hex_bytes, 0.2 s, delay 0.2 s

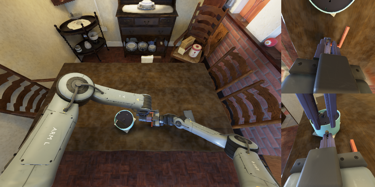R 30 776 175, -95 29 9, 9 0 100, 4. L 17 723 177, 0 100 0, 13 0 99, 24. Base. Head 0 62. Camera 880, 0 88 47, 100 0 0

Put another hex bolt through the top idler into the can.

800800800800800800FFF7F77FE861802803817E17800800800800800
